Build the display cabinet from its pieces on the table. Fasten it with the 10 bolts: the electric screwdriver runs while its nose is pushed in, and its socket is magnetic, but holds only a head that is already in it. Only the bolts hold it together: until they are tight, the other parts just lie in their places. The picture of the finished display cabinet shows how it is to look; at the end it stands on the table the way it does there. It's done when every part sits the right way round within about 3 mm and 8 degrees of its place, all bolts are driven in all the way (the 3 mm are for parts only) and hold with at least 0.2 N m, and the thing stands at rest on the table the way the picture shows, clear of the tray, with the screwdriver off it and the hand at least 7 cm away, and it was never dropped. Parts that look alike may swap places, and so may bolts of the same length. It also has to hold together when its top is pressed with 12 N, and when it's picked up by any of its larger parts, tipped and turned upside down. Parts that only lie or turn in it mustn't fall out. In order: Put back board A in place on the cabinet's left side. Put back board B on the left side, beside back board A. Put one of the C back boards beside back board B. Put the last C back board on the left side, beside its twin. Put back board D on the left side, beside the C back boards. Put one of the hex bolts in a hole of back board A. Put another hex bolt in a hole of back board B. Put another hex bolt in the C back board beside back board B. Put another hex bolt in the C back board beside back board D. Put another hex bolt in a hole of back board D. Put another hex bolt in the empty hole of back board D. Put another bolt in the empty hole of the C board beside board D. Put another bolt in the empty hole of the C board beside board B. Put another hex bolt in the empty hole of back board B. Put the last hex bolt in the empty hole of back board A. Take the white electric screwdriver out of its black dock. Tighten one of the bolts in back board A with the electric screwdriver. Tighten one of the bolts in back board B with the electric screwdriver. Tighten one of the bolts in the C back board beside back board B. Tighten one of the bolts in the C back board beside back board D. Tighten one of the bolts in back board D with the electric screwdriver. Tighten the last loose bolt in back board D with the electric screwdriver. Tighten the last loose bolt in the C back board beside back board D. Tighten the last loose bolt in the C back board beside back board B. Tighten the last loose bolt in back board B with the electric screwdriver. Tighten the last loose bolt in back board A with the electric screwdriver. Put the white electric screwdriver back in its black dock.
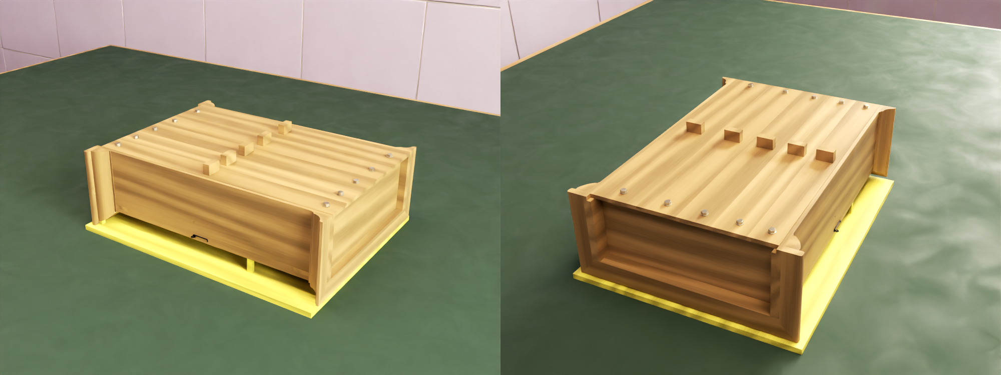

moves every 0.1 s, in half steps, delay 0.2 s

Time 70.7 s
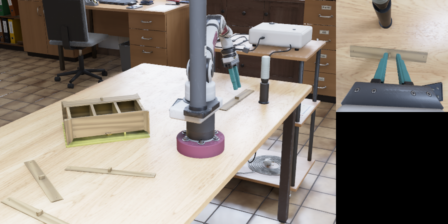C521 R577680778524596485447500415024

R499538509504500505496
R501538508504500505500
R500536506504500505500
R501526504
R501518502
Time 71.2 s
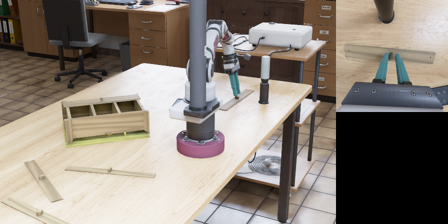C521 R577689779520597488447500415020

R501512502
hold
R500502500
R502500499501500502480
hold
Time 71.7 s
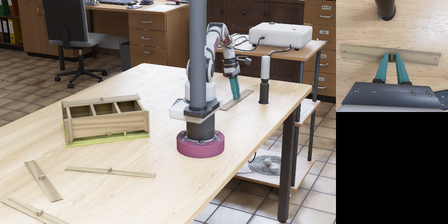C521 R577692780519598489447500415020

R500500500
hold
hold
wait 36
R498494501
R496486500
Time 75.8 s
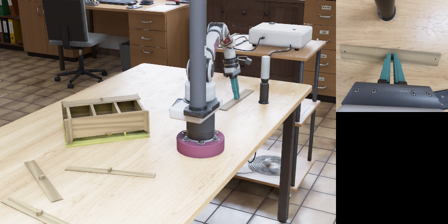C521 R577692780518598489447500415007

R486474492
R474466484500504500500
R453464473498508501500
R434464464498512501500
R420462456498514501500
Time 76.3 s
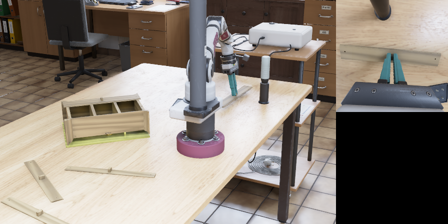C521 R573687777518598489445501416007

R413462453498514501500
R408466452496514501500
R407468450496514501500
R409468448496516501500
R409468448496516501500
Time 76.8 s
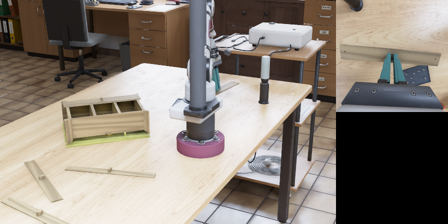C521 R549676765517598487435501424007

R407466449496514501500
R407464449499514503500
R407466449499516503500
R409468450496516501500
R407468450496514501500
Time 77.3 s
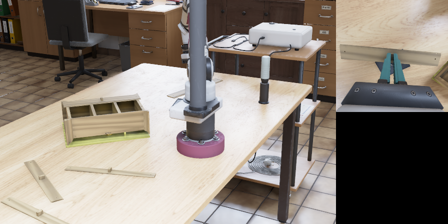C521 R527668752515598486426502432007

R407468450499514503500
R407472450499514503500
R407476450497516503500
R403484450496516501500
R400490449498516501500
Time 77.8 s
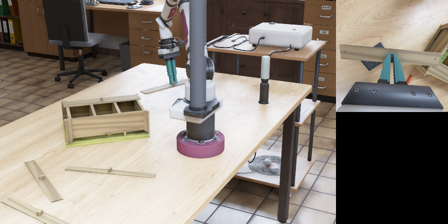C521 R503660739513598484418501442007

R400496447499516503500
R402498446499514503500
R402498448497514503500
R401496451499516503500
R402496453499516503500
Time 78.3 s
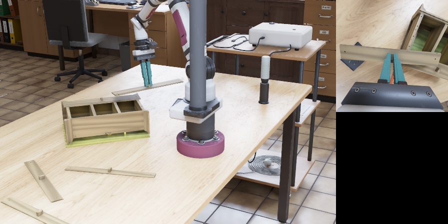C521 R477658726512598482411502454007

R406496451499516503500
R405498449499516503500
R406500447499516503500
R412508451499514503500
R424516459499512503500
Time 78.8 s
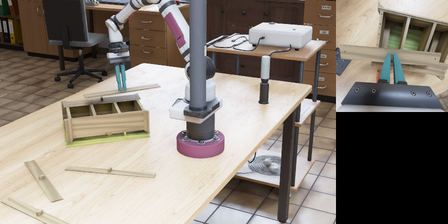C521 R452658713509598481406502467007

R443526471499508503500
R463532482499506503500
R480530493
R491520499
R497510499
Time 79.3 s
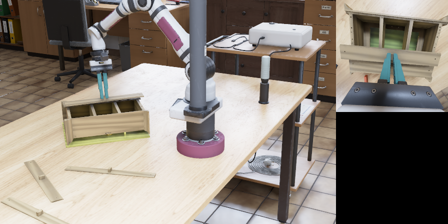C521 R437664705507598480403501475007

R500504500
hold
hold
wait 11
R500506500501500502500
R500510500
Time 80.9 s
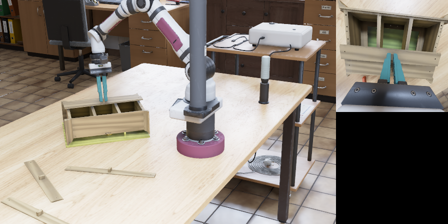C521 R436666705506598480403501475007

R499510498
R499508498
hold
R500502500
R501504502
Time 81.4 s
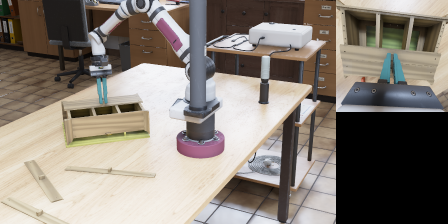C521 R436668705505598480403500475007

hold
R499502503
R499504503
hold
hold
R500504500
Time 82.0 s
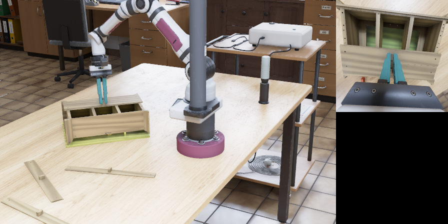C521 R436668705505598479403500475007

hold
R500506500
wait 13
R500504500
R500502500500500500515
R500502500500500500513
hold
hold
hold
hold
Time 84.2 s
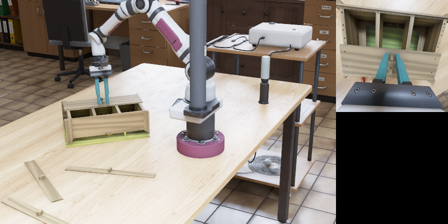C521 R436668705505598480403500475020

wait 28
R500496500
R500488500
R496474491501496502500
R492464480501490502500
R487466462501482502500
R481472447501474502504
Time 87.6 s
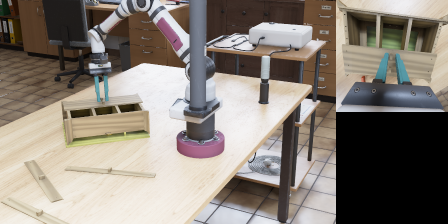C521 R436664704505598480404499473020

R478482433501468504500
R476492428501466504500
R473500425501464504500
R473504425501462504500
R473506425501462504500
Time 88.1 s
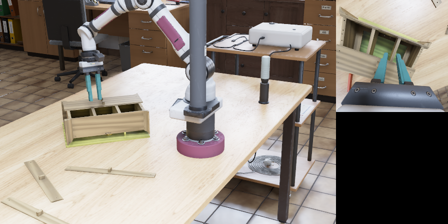C521 R430659688507598484414498449024

R473508425501464504500
R473508425500464506503
R473506425500464506500
R475508426500464504500
R477510425500462504497
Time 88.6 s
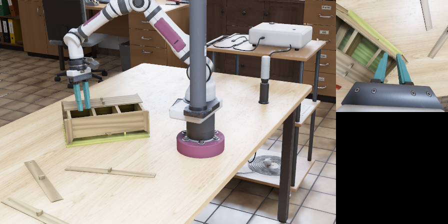C521 R423661667508599489437497423027

R477514425500462506500
R474518424502464506500
R472522423501464504500
R474522422500464504500
R474524424500464504500
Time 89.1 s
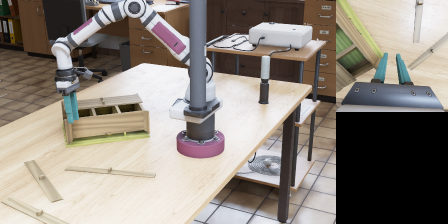C521 R417664647508600494467497406024

R474524424500462506500
R474526422500462506500
R472526423500464504500
R470524424500464504500
R470522424498462507500
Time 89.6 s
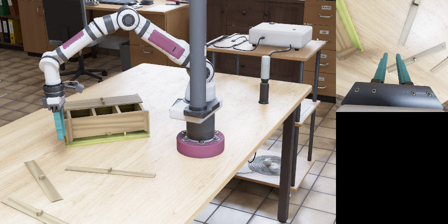C521 R411671626506600498501498400024

R470522424498462507500
R470524424500464506500
R473524427500466504500
R478522433500468504500
R482518449498474505500
